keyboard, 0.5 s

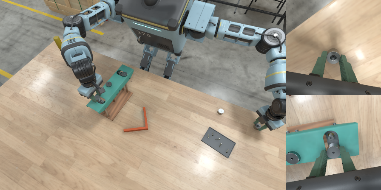R -244 714 454, 1 100 0, -47 1 -89, 30. L 597 876 364, 1 100 0, 30 0 -95, 30. Base. Camera 901, -2 84 54, 100 2 0

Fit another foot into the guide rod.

R> z15 L> x15
